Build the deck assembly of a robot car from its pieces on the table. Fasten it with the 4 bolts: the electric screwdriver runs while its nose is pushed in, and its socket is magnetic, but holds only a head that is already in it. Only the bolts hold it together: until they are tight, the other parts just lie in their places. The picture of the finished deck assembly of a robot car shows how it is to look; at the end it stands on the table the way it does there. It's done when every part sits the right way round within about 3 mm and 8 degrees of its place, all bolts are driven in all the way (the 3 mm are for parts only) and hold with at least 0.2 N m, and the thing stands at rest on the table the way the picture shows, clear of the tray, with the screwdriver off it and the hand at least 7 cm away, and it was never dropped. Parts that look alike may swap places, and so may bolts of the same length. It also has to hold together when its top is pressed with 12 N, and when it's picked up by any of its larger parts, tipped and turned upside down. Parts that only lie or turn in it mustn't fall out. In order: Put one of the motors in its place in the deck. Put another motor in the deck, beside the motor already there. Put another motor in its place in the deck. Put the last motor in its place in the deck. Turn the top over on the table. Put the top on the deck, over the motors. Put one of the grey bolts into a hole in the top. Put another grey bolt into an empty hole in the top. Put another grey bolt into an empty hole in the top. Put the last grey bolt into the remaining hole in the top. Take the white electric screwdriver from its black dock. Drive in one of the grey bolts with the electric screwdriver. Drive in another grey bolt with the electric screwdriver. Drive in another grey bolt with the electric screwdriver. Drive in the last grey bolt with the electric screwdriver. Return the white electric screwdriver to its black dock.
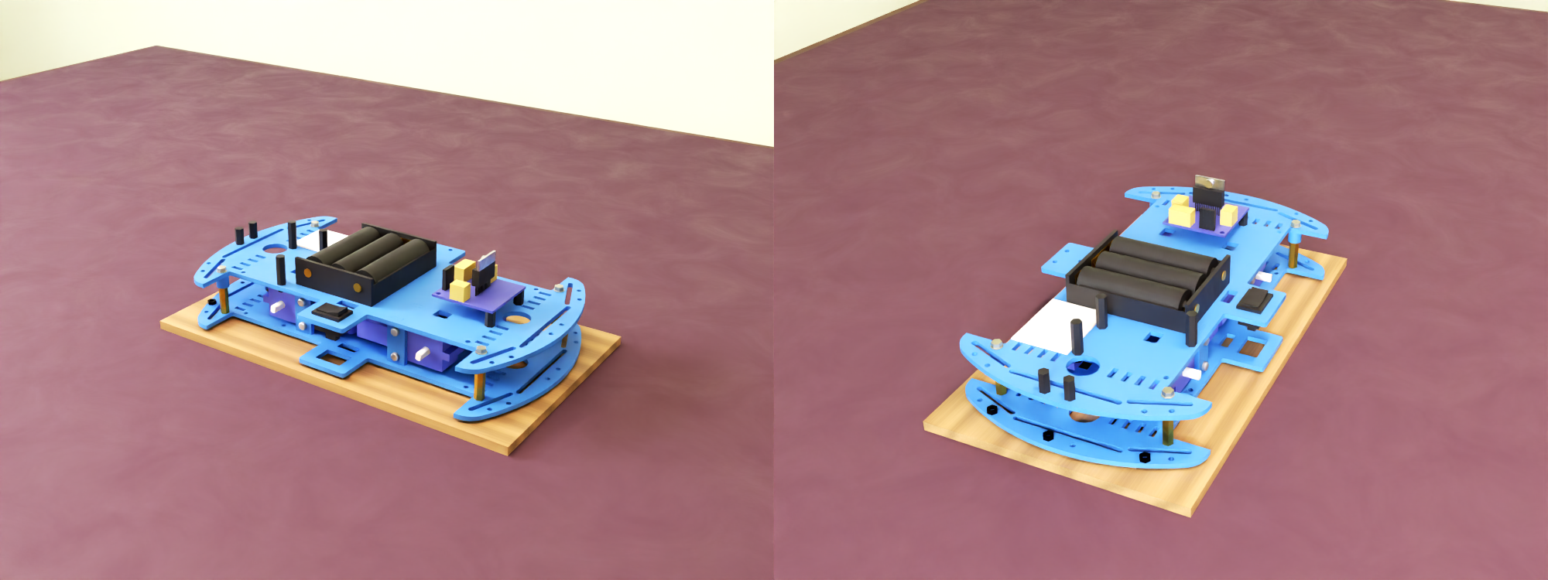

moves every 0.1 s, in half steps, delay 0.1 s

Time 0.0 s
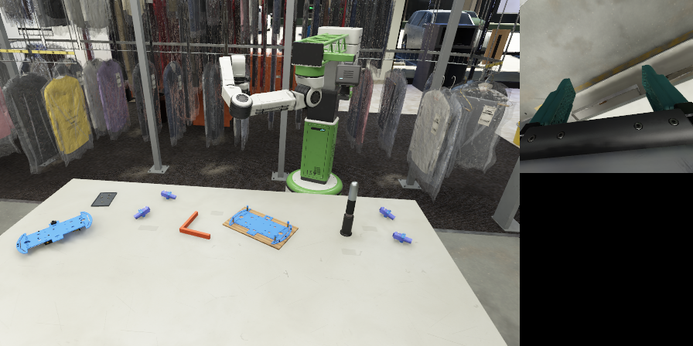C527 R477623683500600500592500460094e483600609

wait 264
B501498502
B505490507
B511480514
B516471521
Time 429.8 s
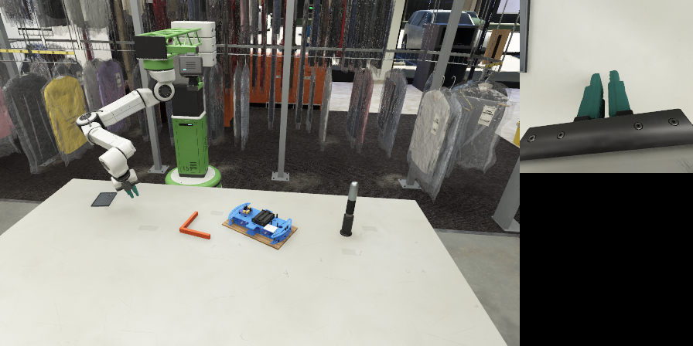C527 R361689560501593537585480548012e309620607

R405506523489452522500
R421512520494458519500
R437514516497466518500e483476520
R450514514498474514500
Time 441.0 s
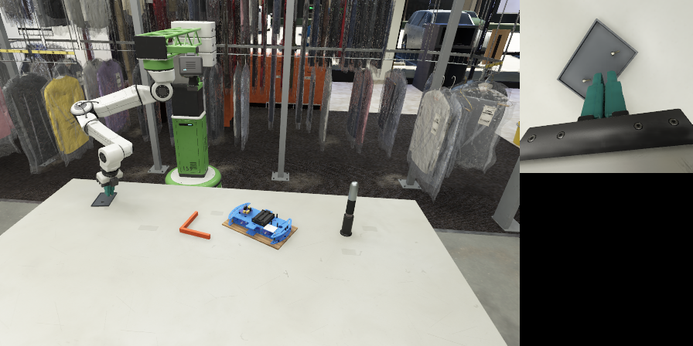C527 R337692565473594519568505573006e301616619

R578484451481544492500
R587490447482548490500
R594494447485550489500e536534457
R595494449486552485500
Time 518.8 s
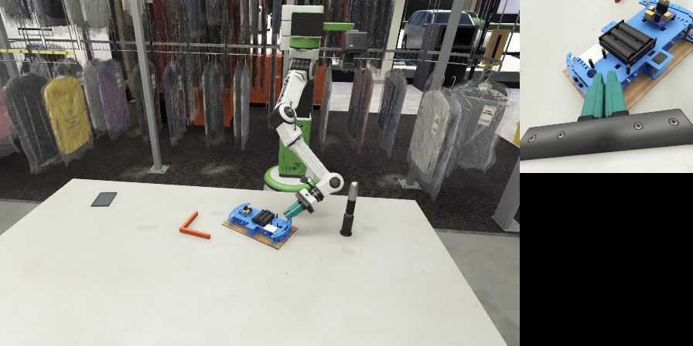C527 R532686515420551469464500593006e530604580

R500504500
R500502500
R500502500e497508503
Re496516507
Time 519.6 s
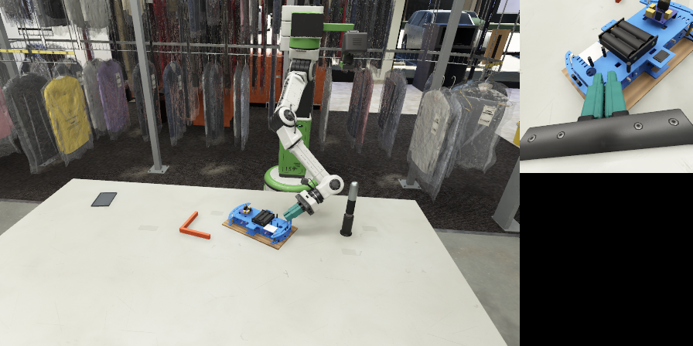C527 R532687515418548468464500593006e530608582

R502498501495500517500
R504498501492500520500
R504498501491500522500
R504498501491500522500e538538514
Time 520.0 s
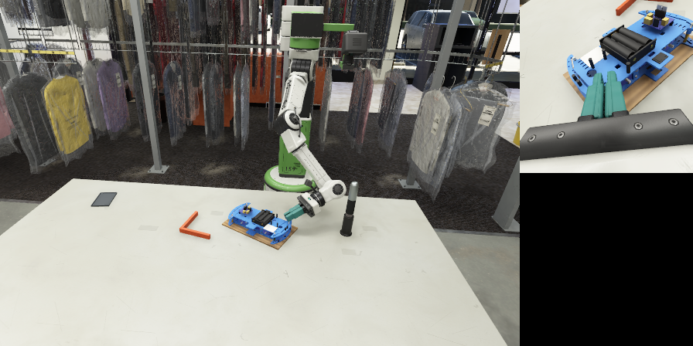C527 R532687515412534466464500593006e537612582

R504500501491500522500e535546521
R503500503492500520500
R503500503495498517500e531532516
R502500501496500511500
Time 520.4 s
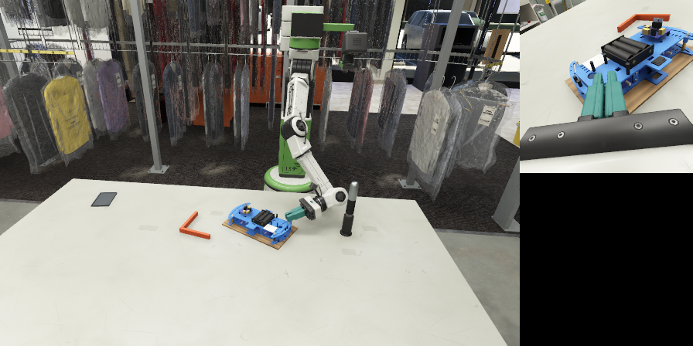C527 R533686515409519464464500593006e544620586

hold
hold
hold
hold
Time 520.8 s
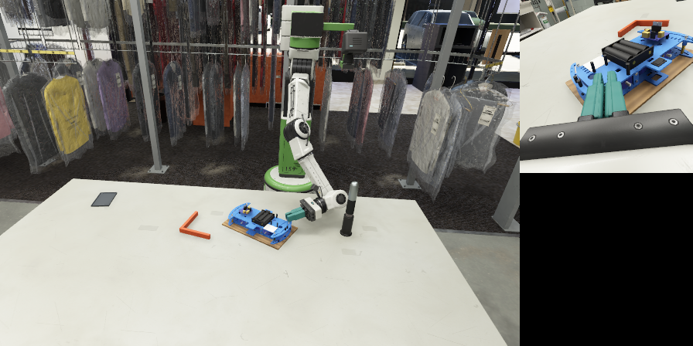C527 R533687515408517465464500593006e546622587

hold
hold
R502498501500500500515
R502498501500500500508
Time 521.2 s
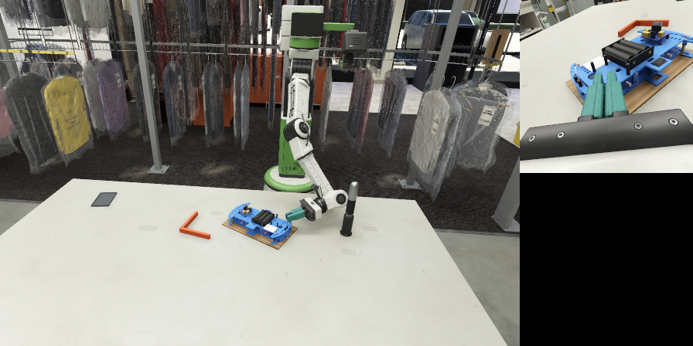C527 R533687515408517465464500593006e546622587

hold
hold
hold
hold
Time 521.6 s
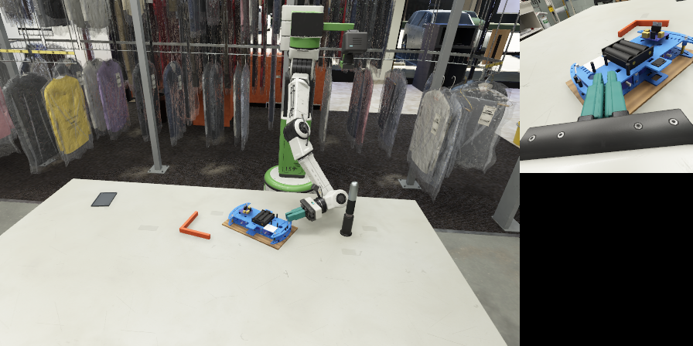C527 R533687515408517465464500593006e546622587

hold
hold
hold
R501498502
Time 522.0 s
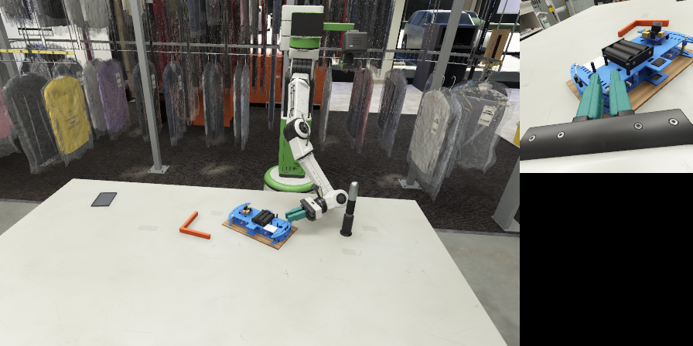C527 R533687515408517465464500593014e546622587

R503494503500500500507e489504503
R509488505
R515484507500500500518
R517478505
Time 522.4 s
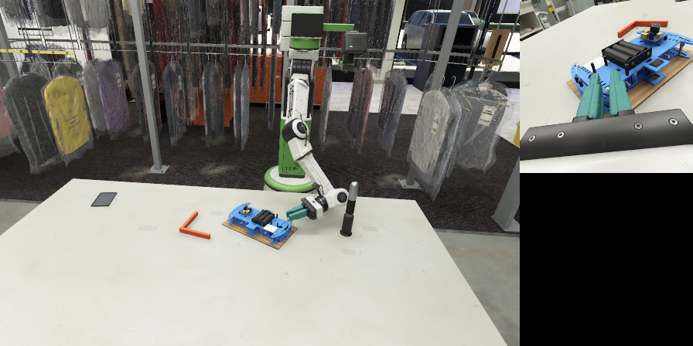C527 R535685516408517464464500593018e544621586

R517478505
R515482505
R510486503
hold
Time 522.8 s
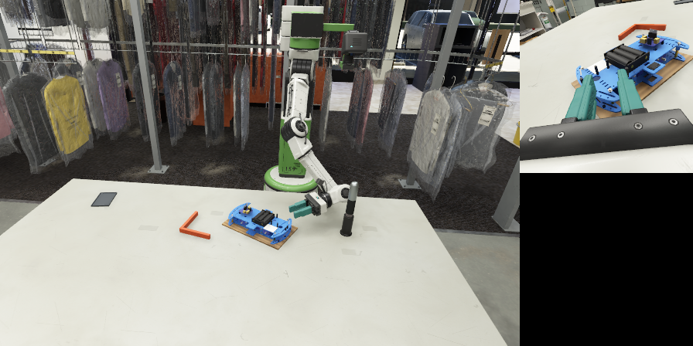C527 R538681517408517465464500593032e543620585

R502498501
hold
hold
hold
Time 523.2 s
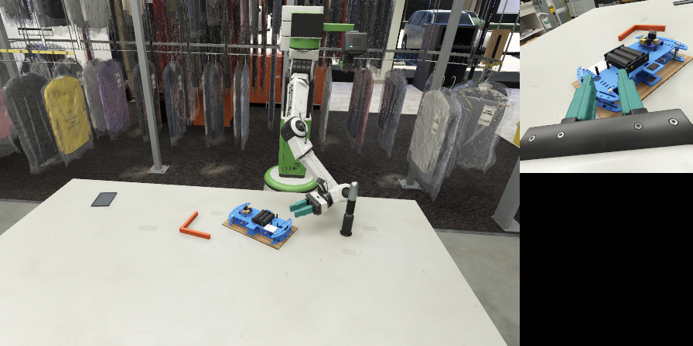C527 R539681517408517465464500593032e543620585

hold
hold
hold
hold
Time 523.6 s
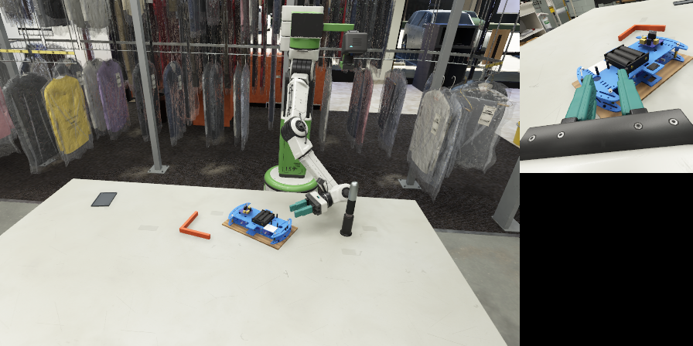C527 R539681517408517465464500593032e543620585

hold
hold
hold
hold
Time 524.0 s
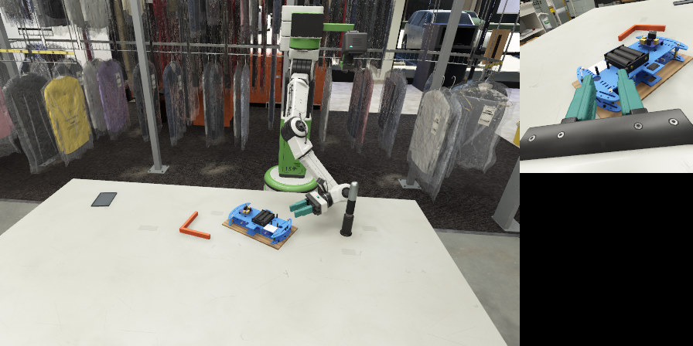C527 R539681517408517465464500593032e543620585

hold
hold
hold
hold
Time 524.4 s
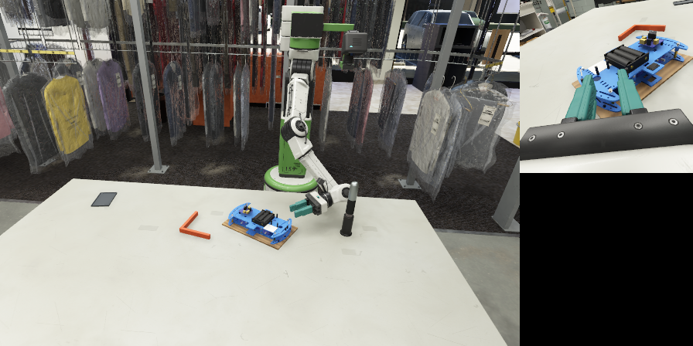C527 R539681517408517465464500593032e543620585

hold
hold
hold
hold
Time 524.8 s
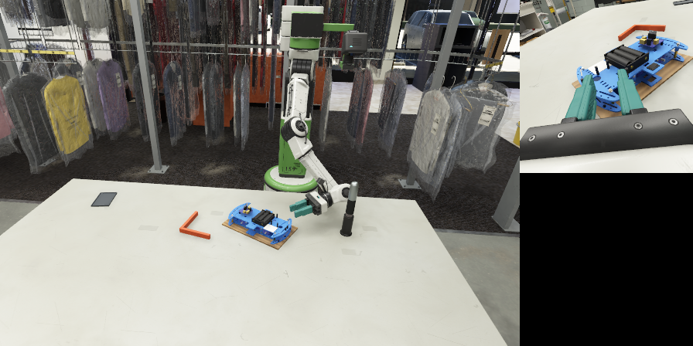C527 R539681517408517465464500593032e543620585

hold
hold
hold
hold
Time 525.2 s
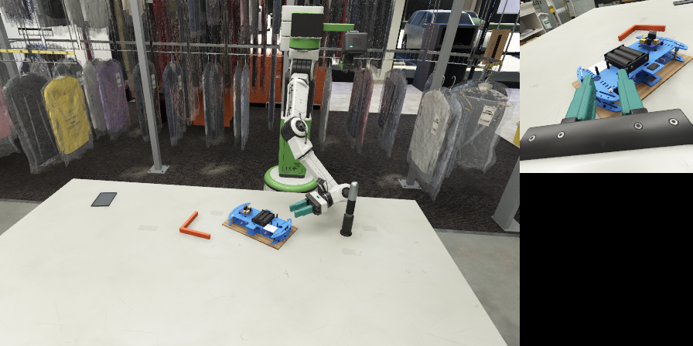C527 R539681517408517465464500593032e543620585

hold
hold
hold
hold
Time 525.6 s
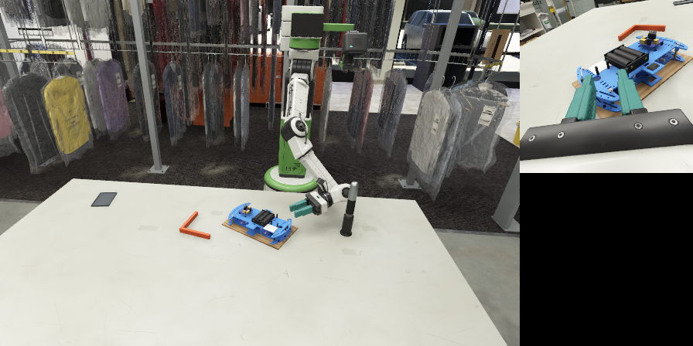C527 R539681517408517465464500593032e543620585

hold
hold
hold
hold
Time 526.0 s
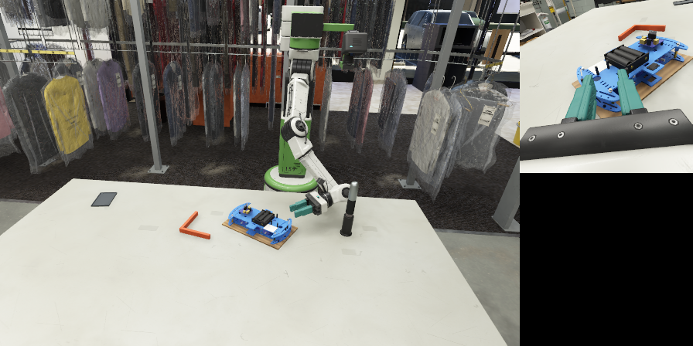C527 R539681517408517465464500593032e543620585

hold
hold
hold
hold
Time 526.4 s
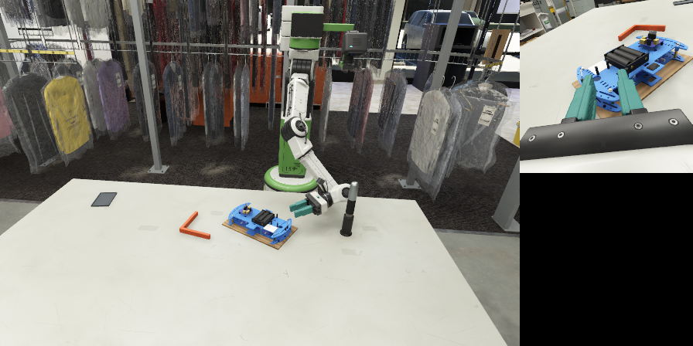C527 R539681517408517465464500593032e543620585

hold
hold
hold
hold
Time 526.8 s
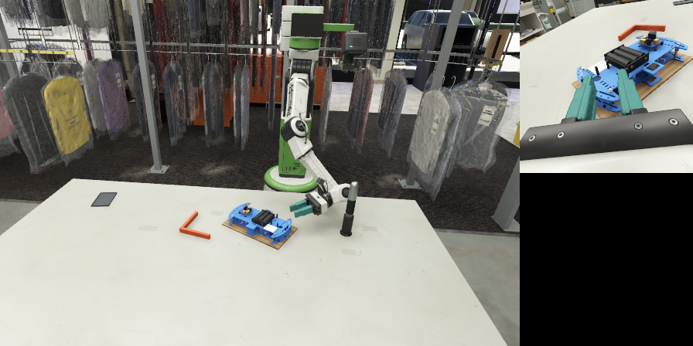C527 R539681517408517465464500593032e543620585

hold
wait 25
R500498500
R502492501500498494500
R504486501502498488500
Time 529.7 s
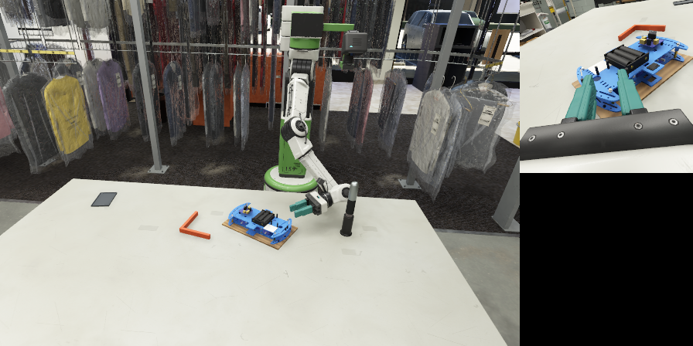C527 R539681517408518464464500593032e542619585

R509476499503496478500
R516466496505494470500
R522452496506494460500
R528444496506492452509
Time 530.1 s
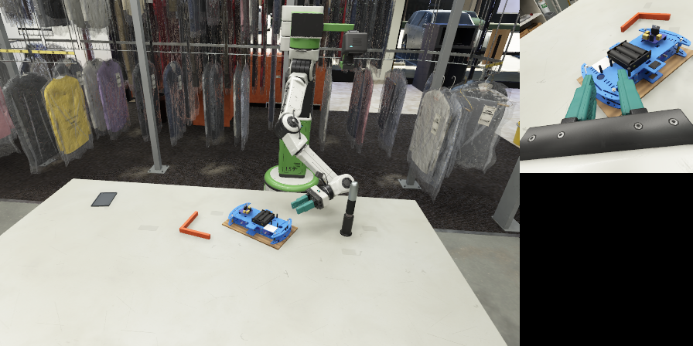C527 R541675517414535462461504592032e530612584

R535432494507492442500
R544424494510492434500e424456516
R552418495510492432500
R558416495510492432513
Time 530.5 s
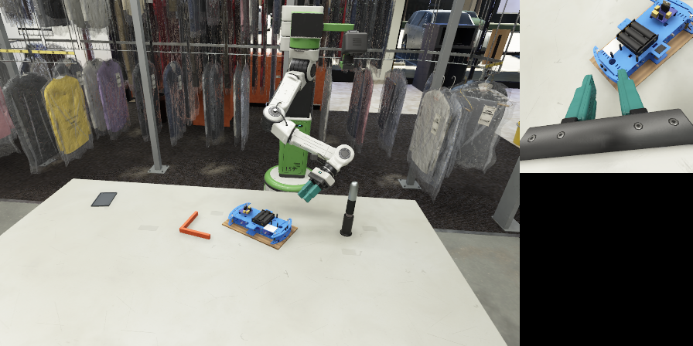C527 R551658516445574461460518590040e514604587

R562416494512496435500
R565416493513498437504
R569420494516500442500
R573424493518502447507e514480481
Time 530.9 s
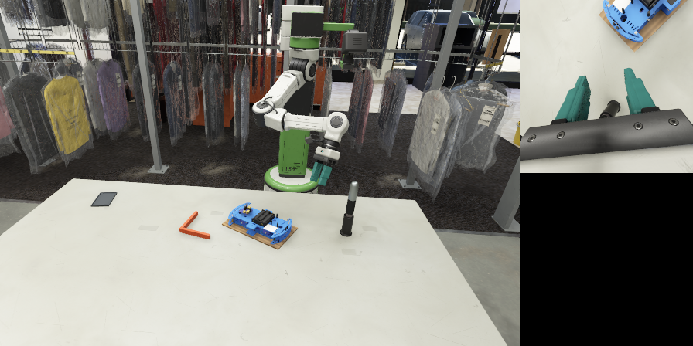C527 R563642515481592467467526591049e510601589

R580436491521506458500
R581452489524510470500
R575474487524512482500
R564490488523512492500
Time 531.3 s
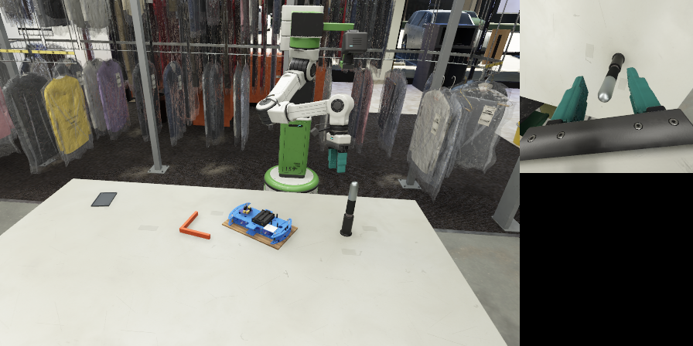C527 R580630513506598483479518596056e520596581

R553506491521512500500
R543516490517512505500e556468469
R530524492514508510500e539462474
R518526497509506511500
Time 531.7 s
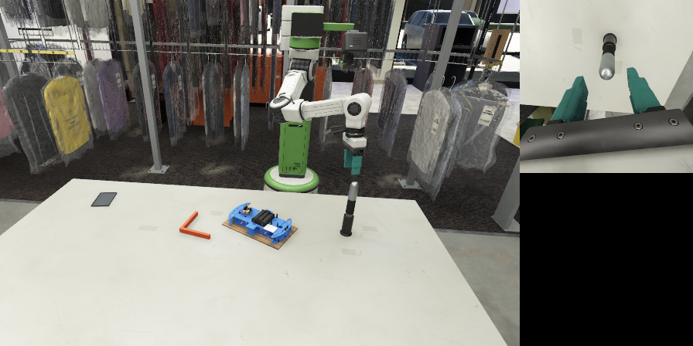C527 R590632511504600497487503599056e532590574

R509522499
R502514499
R498510499500500500500
hold
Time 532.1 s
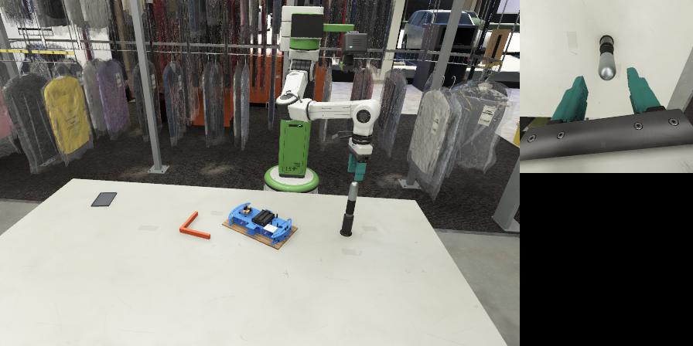C527 R592636510500600500489500599056e535590573

hold
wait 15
R502502501
R504508501
R504520501500500500493
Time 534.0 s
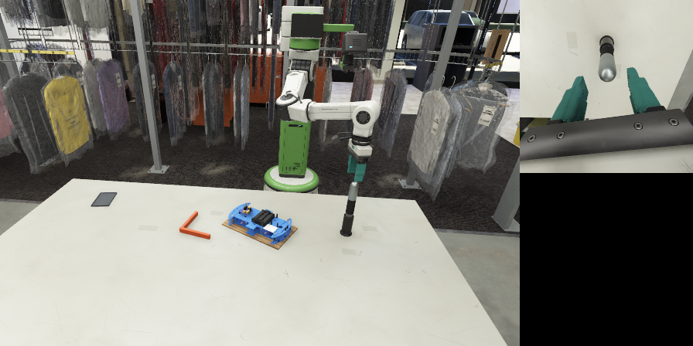C527 R592637510500600500489500599056e535590573

R504534501
R506546502500500500488
R508556502e506522506
R505560504
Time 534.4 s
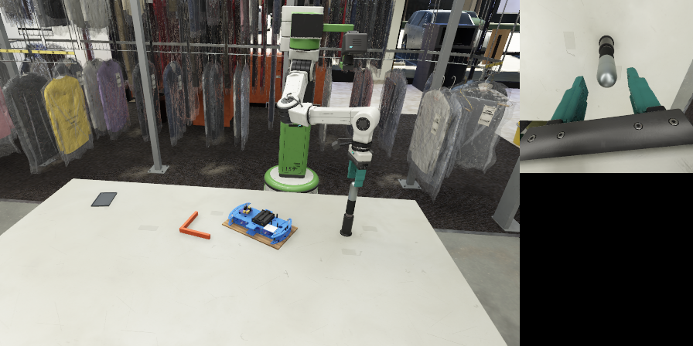C527 R593645511500600500489500599049e537595574

R501560504
R499552502
R501542498
R501530498
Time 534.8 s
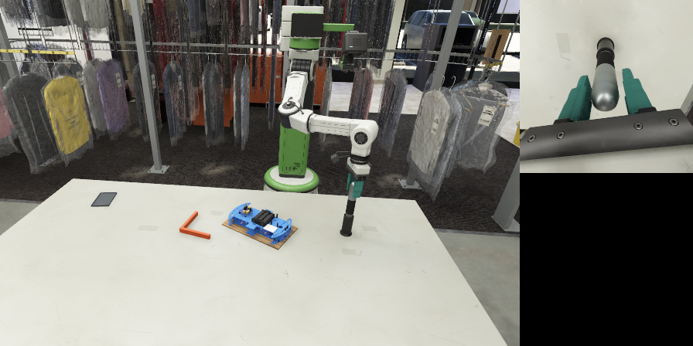C527 R594657511500600500489500599044e538600576

R498520499
R498510499
hold
hold
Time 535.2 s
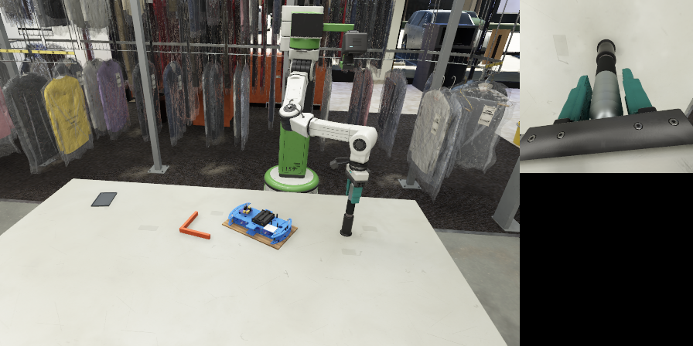C527 R594661511500600500489500599044e539602576

R499498502500500500460
R499498502500500500460
R500500500500500500460
hold
R500500500500500500465
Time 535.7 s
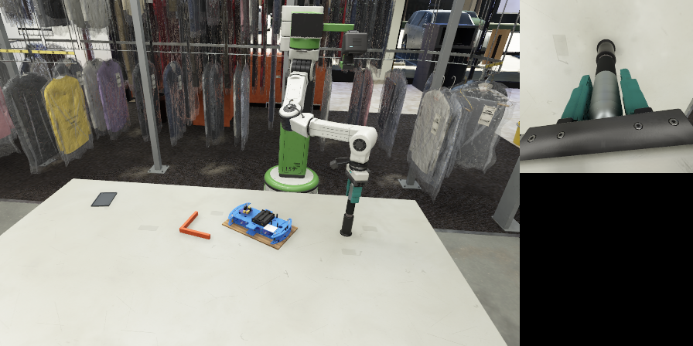C527 R594661511500600500489500599031e539602576

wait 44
R500498500
R500494500
R500486500
R500476500
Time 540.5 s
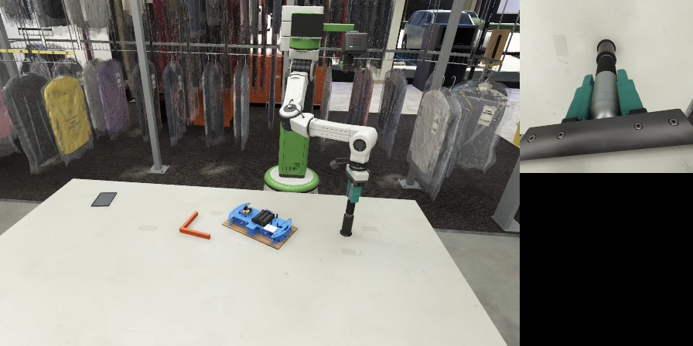C527 R594660511500600500489500599031e538601576

R500462500
R500452500e492474493
R500442500
R500432500
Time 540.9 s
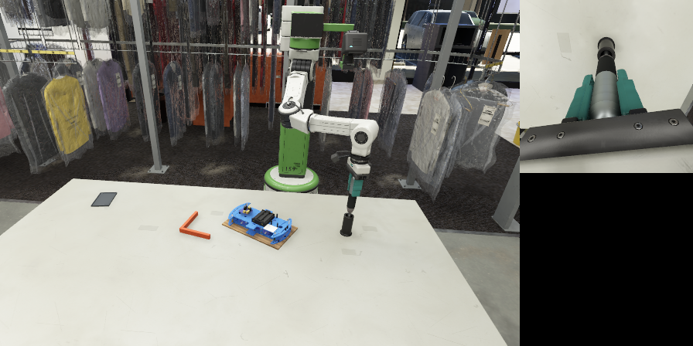C527 R594651511500600500489500599031e537597575

R498428499496498499500
R492426500490492497500
R484436499483488493500
R472448496474484490500e433496521
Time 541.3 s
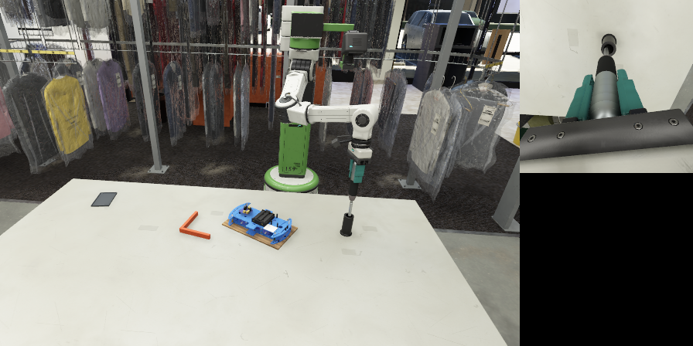C527 R592636510503600493484507598031e531592575

R460464494463480491500
R447478494454478492500
R436492497451478496500
R423504499454482501500
